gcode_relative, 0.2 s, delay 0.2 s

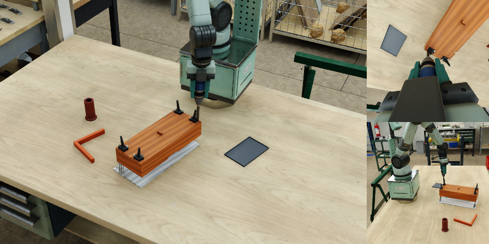R 333 83 239, 3 -2 -100, 50 -86 3, 37. Camera 1664 733 1239, -70 -38 -61, -47 88 0

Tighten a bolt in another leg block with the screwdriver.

G91 G1 X0.0 Y0.0 Z0.0 A0.0 B0.0 C0.0 S27.1
